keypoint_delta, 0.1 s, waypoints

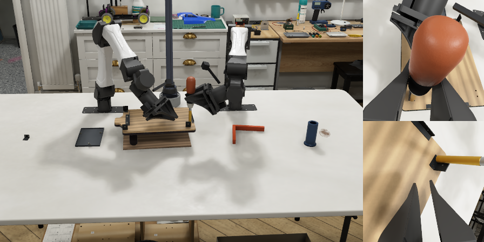R -25 719 1492, 65 71 -26, 60 -69 -41, 17. L 27 625 1469, -88 47 8, 7 -3 100, 29. Camera 835, 0 44 90, 100 0 0

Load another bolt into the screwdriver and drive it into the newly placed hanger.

R499500498502499502502499502 L500501499499500491501500511
